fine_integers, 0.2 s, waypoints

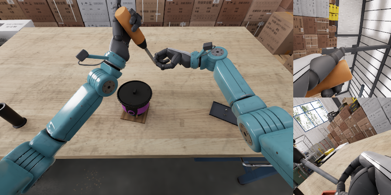R 631 -30 163, -45 86 -22, 89 46 0, 0, tips 17 39 107, 19 51 108, 6 45 63. L 590 10 368, 0 -69 72, -100 -6 -6, 0, tips 65 -96 78, 20 -30 82, 5 -28 70. Base. Head 0 50. Camera 187 0 500, 64 0 -77, 0 -100 0
63136,-3008,16312,-9635,-15918,-7709,0,1732,3941,10666,1922,5146,10827,638,4505,6274,59048,983,36768,5762,-6288,15614,0,6496,-9642,7782,2048,-2979,8197,475,-2811,7035,0,0,0,10,8714

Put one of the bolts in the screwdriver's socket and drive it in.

63089,-2983,16375,-9633,-15921,-7709,0,1932,4841,10266,2222,4046,9927,636,4429,6336,59055,990,36906,5770,-6312,15612,0,6432,-9485,7967,2149,-2994,7021,543,-3217,6163,-5,-60,0,9,8720
